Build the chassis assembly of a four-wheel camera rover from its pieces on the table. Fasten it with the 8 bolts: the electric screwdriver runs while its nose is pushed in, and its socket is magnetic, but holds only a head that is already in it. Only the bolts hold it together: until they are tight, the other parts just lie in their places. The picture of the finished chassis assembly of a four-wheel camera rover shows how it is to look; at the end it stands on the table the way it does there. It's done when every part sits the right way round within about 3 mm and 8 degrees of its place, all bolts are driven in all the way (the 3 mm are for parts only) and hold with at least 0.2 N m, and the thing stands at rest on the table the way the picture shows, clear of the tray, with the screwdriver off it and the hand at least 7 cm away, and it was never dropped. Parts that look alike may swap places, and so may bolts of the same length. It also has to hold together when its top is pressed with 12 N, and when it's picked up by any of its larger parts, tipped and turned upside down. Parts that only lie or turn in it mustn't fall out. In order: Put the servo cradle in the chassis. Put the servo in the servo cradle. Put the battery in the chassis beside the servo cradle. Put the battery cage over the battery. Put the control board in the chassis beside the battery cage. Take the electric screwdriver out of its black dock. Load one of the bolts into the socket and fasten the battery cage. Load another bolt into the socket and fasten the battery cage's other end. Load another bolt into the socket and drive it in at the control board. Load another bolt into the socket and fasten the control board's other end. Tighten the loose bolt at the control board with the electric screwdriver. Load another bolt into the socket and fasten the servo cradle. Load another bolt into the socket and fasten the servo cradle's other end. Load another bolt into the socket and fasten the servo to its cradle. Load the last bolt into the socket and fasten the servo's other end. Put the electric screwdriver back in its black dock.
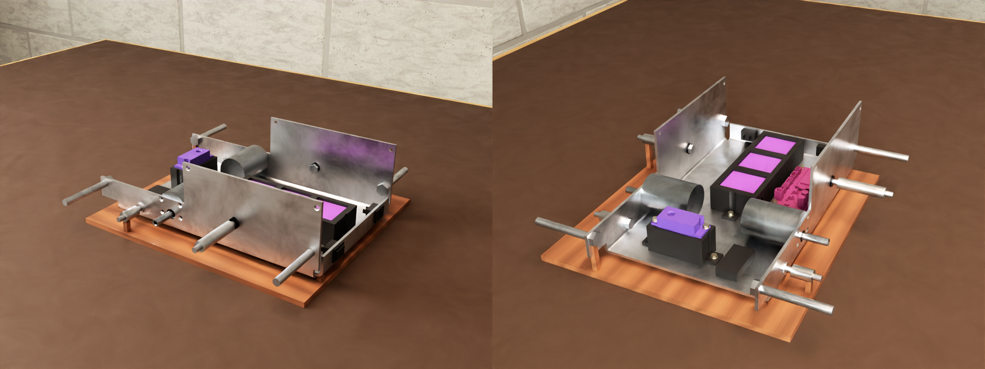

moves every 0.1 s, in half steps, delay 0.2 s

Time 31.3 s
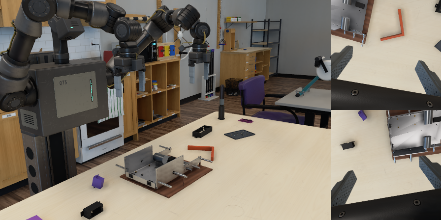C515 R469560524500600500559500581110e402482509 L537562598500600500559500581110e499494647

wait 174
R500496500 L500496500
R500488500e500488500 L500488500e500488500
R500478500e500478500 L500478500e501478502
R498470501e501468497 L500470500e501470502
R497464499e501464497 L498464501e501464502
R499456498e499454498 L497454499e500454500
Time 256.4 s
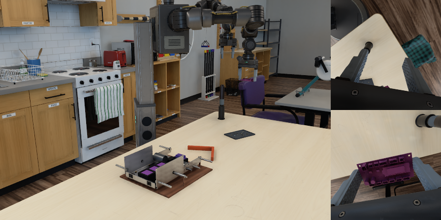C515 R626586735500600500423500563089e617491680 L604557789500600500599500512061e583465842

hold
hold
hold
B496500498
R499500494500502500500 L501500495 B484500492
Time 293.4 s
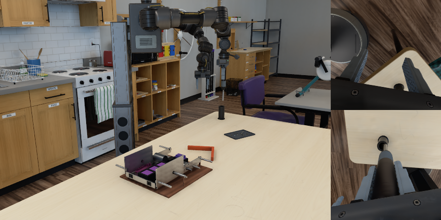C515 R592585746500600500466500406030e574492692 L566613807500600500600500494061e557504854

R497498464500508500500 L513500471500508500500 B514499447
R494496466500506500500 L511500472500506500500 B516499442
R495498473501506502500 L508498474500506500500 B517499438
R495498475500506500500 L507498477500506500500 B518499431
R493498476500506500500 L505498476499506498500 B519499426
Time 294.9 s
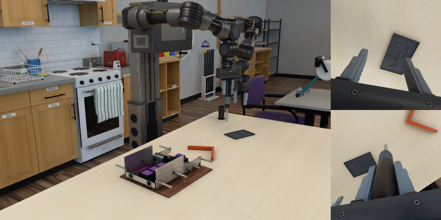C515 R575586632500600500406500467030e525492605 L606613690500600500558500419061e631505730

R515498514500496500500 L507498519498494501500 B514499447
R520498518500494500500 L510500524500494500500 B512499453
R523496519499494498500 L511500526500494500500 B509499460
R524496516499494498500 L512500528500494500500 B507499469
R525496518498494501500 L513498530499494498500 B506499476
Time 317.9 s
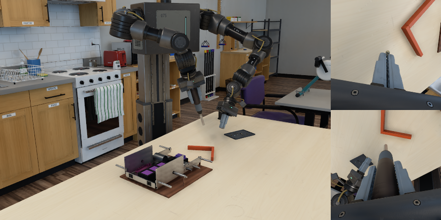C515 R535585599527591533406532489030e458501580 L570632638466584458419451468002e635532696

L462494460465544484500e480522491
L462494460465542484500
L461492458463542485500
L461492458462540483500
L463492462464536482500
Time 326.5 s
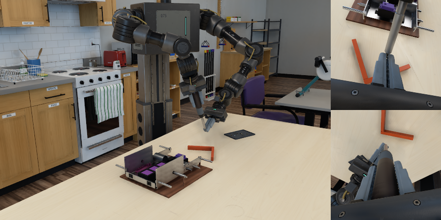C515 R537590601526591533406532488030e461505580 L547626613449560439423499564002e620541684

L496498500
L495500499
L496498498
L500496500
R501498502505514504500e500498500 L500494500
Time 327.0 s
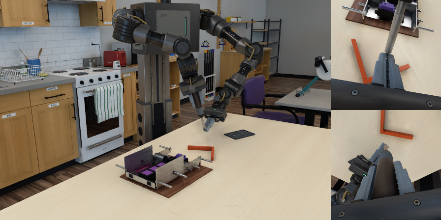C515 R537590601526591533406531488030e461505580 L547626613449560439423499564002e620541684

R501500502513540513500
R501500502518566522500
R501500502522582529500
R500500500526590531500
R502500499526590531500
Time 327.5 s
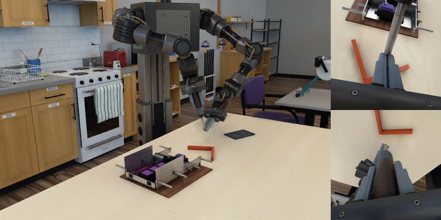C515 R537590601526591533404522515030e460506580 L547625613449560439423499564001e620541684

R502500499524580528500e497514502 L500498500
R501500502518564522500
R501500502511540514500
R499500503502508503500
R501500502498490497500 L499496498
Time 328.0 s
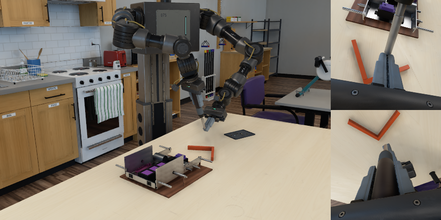C515 R537590601527590533439489578030e459510581 L547625613449560439423499564001e620541684

hold
hold
R499500503
hold
hold
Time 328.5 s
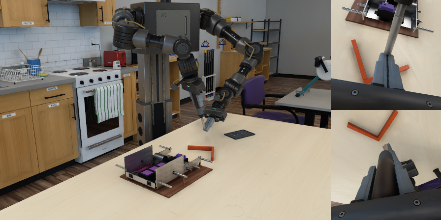C515 R537590601526590533440488579030e460511581 L547625613449560439423499564001e620541684

hold
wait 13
L500498500499500498514
L500498500499500498509
L498500501498500501500
R503498501499500498500
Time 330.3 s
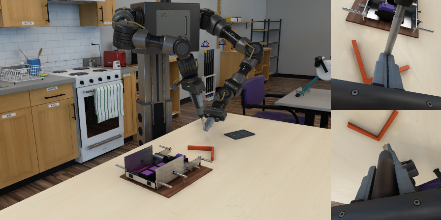C515 R537590601527590533440489579030e459511581 L547625613449561439423500564003e620541684

R501498502
hold
R500496500 L501498502
R497486495 L507492508
R493474488 L514488515502500499500
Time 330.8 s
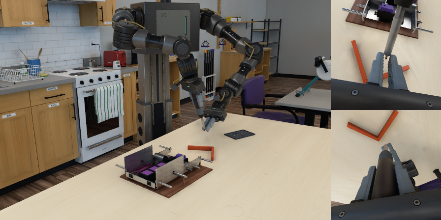C515 R537591601527591533440489579030e459511581 L547625613449560438423500564010e620541684

R482470478497500502500 L527492530507500496500
R471474466494500506500 L540500544512500493500e536484530
R460480452491500508500 L557506552519498489500
R453488444487500510500 L565512559523496484500
R448492440486500511500 L572516562525496483500
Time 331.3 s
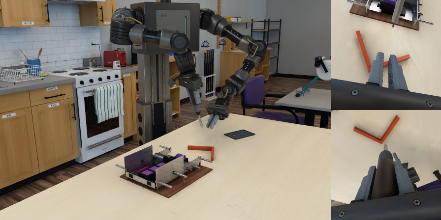C515 R533585595525592530440490579030e457507580 L554624620452566442423499563010e626538688

R444492438484500512500 L578520568526496482500e536470530
R445492440484500512500e486464497 L580520571527496484500e534476538
R446494441485500514500e489456497 L581518573527496484500
R448494440486500511500 L577516570526498482500
R445496440486500511500e486474499 L574518570528496481500e517476518
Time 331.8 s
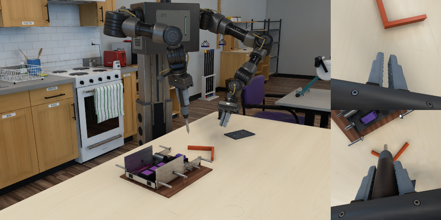C515 R518583579514597517441494581030e451499579 L574628637465584458420497560010e636530696

R445502440484500512500 L575516567527496479500e512480523
R446516441484500512500 L577520570527496479500
R456538454487500510500 L577516570526496482500
R470554465491500508500 L576514569526494482500
R486564480 L568518564524494481500e506498515
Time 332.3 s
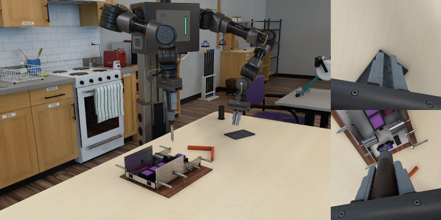C515 R504586563504600504441499581030e448493579 L594633656482596479417497556010e641524702

R496566493 L563522558520496483500
R501556502 L553526550517498485500
R499542503 L543530537514498489500
R498528501 L529534525509498492500
R498518501 L517534513506498494500
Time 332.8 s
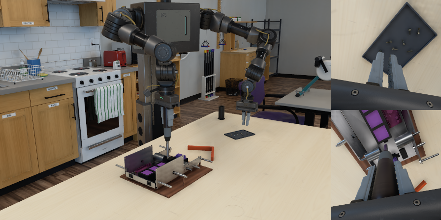C515 R501602560501600501441500581030e451502579 L611639671497600496415499553010e643523705

R500508500 L506526506
L503518501
hold
R499498503498500501500
hold
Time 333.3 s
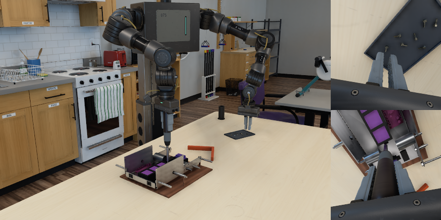C515 R501606559501600501441500581030e451506580 L614645673500600500414500552010e641528704

L500500500
hold
hold
hold
hold
hold
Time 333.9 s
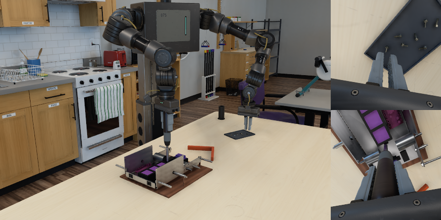C515 R501606560501600500441500581030e452506580 L615646673500600500414500552010e640528704

hold
hold
hold
hold
hold
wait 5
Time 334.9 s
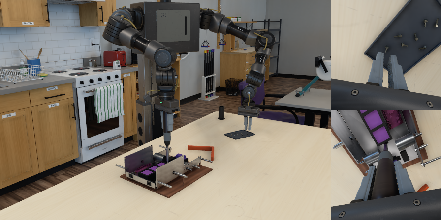C515 R501606560501600500441500581030e452506580 L615646673500600500414500552010e640528704

hold
hold
hold
hold
hold
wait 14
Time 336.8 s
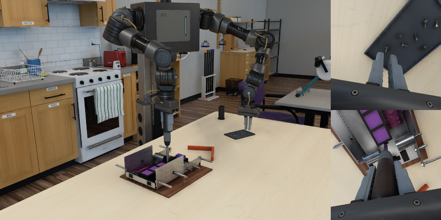C515 R501606560501600500441500581030e452506580 L615646673500600500414500552010e640528704

hold
hold
hold
hold
hold
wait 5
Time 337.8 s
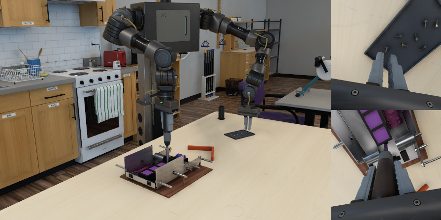C515 R501606560501600500441500581030e452506580 L615646673500600500414500552010e640528704

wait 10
R499502503 L501508502
R499508503 L501516502
R498510501 L501520502
R496506498 L502518499
R496504498 L500518500
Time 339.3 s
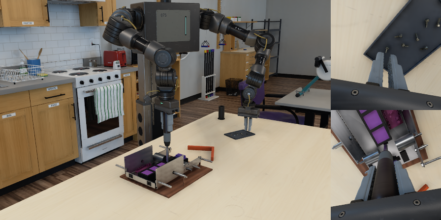C515 R501607560501600500441500581030e452506580 L615648674500600500415500552010e640529704

R497506499 L498516501
R500508500 L498510501
R500506500 L500506500500500500490
R501504502 L500504500
R499502503
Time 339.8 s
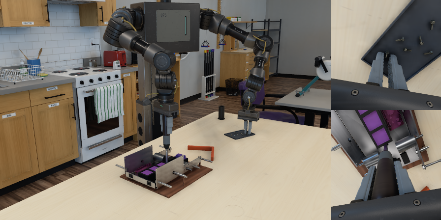C515 R500609559501600500441500581030e452508580 L615652673500600500415500552010e638532703

hold
R498500501
R499498498
R501498497
hold
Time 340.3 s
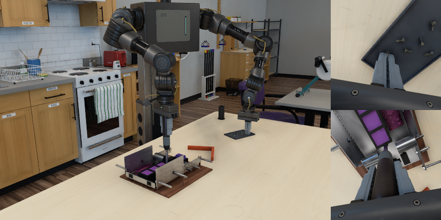C515 R500611560501600500441500581030e452509580 L615652673500600500415500552002e638533703

R503498501
R500498504
hold
R498498501
R497500499
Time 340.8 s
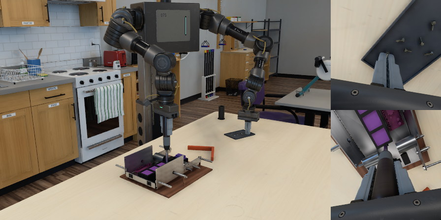C515 R500611560501600500441500581030e452509580 L615652673500600500415500552002e638533703

R499500498
R500500500
hold
R501500502
hold
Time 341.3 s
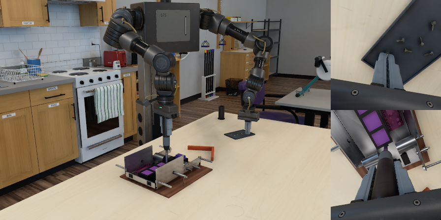C515 R500611559501600500441500581030e452509580 L615652673500600500414500552002e638533703

hold
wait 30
L501498502
R502502499 L501486502
R502506499 L498470501498500501500
R501506502 L494452494
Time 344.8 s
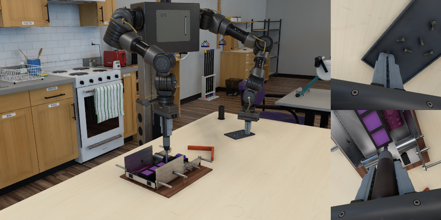C515 R500611559501600500441500581030e452509580 L615652673500600500415500552002e638532703

R501506502 L484442484496502505500
R499508503 L463442466489504509500
R498510501 L443452448483504515500
L430468434478504518500
R500508500 L426482430476504519500
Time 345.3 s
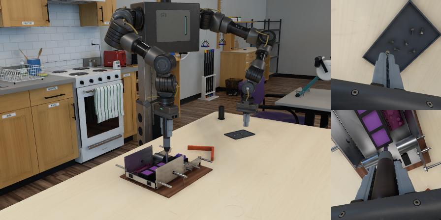C515 R501612560500600499441501581030e453510580 L609639668495600494416499553002e642525705

R500508500 L419490427475504520500
L419492427475504520500
L417492428475506520500
L417490428474506518500e481530484
R500508500 L419490427472504519500
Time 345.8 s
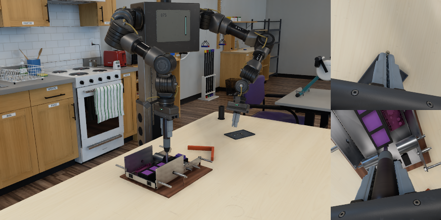C515 R501613559500600500441500581030e453510581 L589634650478594474418497557002e640529703

L424488427472504519500
R500508500 L422486428474504518500
L421488431474504518500
L425490433475502517500
L433490438477502516500e462534479
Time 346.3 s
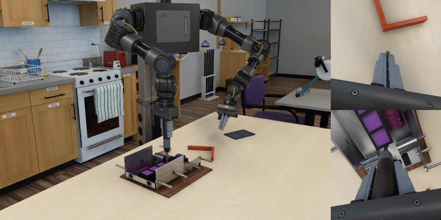C515 R501613559500600500441500581030e453511580 L567631631461580454421497562002e633538699

L443490448479502512500
L453492456483502510500
L461494465486502508500
R498508501 L472494473490502506500
L482496481491500505500
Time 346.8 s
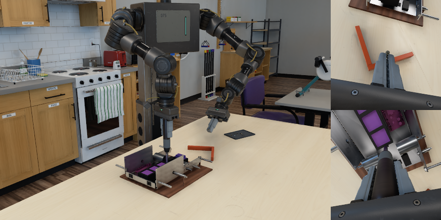C515 R501613559500600500441500581030e453511581 L551628617451565442423499564002e624546694

R500508500 L490498487495500503500
hold
hold
L500500500
R498508501
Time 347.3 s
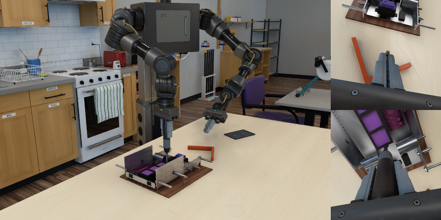C515 R501613559500600500441500581030e453511581 L547628613449560439423500564002e620549692

L499500498
hold
hold
R499508503
hold
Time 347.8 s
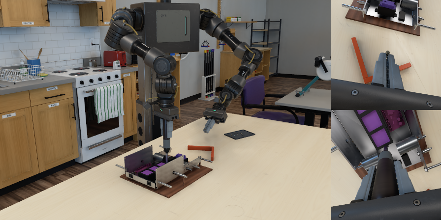C515 R500614559501600500441500581030e453511581 L547628613449560439423500564002e620549692

hold
R500508500
hold
hold
R499508503
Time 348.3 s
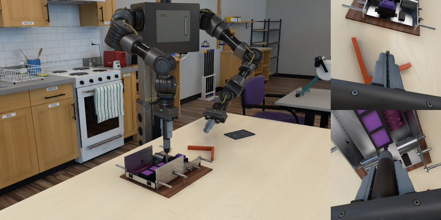C515 R501614559501600500441500581030e453511581 L547628613449560439423500564002e620549692

hold
hold
hold
hold
hold
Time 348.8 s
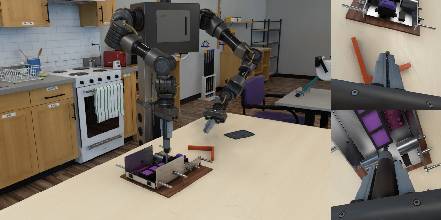C515 R501614559501600500441501581030e453511581 L547628613449560439423500564002e620549692

hold
hold
hold
hold
hold
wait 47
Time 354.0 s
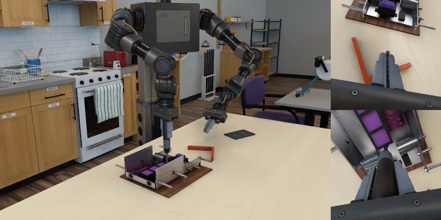C515 R501614559501600500441501581030e453511581 L547628613449560439423500564002e620549692

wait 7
R501502502
R501490502
R499474503e495478496
R499450503
R501424502
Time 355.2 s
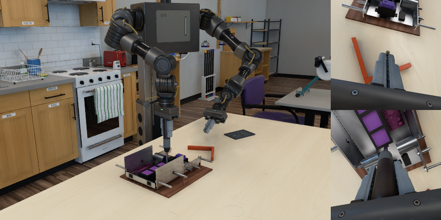C515 R501613560500600500441501581030e453511580 L547628613449560439423500564002e620549692

R499410503
R504402507502500499500
R516410519505500497500
R530426531509500495500e499456498
R543454544512500493500 Le503502501
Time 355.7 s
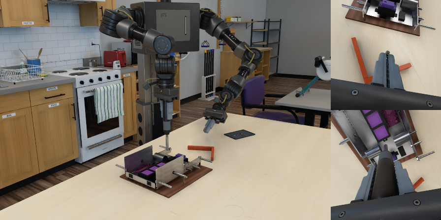C515 R501592561501600501441500581030e448499579 L547628613449560439423500564002e620549692

R550478556514500489500
R554490559515500486500
R549502562516500488500
R550500561516500488500
R550502561515500486500
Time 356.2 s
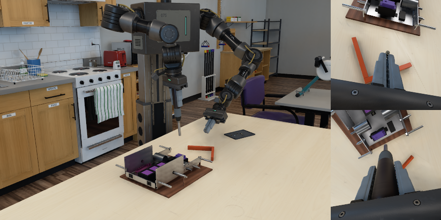C515 R512583572509599511441497581030e450494579 L548628613449560439423500564002e620549692

R551502563515500486500
R550502561514500489500
R550502556514500489500
R545504552513500490500
R539508546511500491500
